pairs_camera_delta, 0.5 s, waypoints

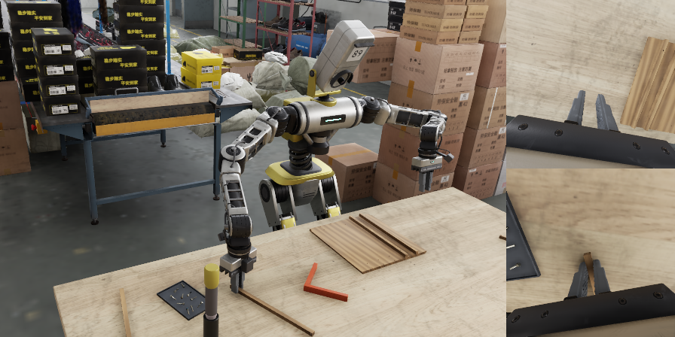R -47 352 1417, -5 92 40, 65 -28 71, 12. L 649 73 1804, 2 96 27, -88 15 -46, 21. Base. Camera 897, 5 -92 -39

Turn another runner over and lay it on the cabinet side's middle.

R: position x=+6 y=-36 z=-11 rotation rx=+0.5 ry=+0.4 rz=-0.4 grip=-12 | L: position x=+0 y=+0 z=+0
